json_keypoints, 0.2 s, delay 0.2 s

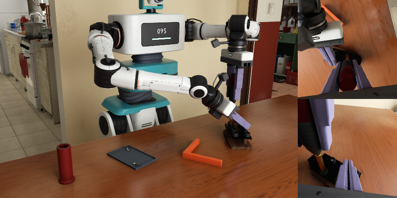R 559 71 75, 21 75 -63, 96 -27 0, 2. L 493 72 173, 1 0 -100, -97 26 -1, 32. Base. Camera 1189 -802 480, -78 55 -29, 58 82 0
{"right": {"points": [534.1, -18.8, 149.8, 548.7, 74.2, 74.6, 570.0, 68.3, 74.7]}, "left": {"points": [492.0, 72.5, 293.0, 467.6, 79.1, 172.9, 517.6, 65.8, 173.2]}, "base": [0.0, 0.0, 0.000]}

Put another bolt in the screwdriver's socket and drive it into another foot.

{"right": {"points": [534.3, -18.2, 142.8, 546.1, 74.0, 65.8, 571.3, 67.1, 65.8]}, "left": {"points": [504.2, 74.6, 327.2, 483.7, 80.3, 207.3, 524.3, 69.5, 207.2]}}
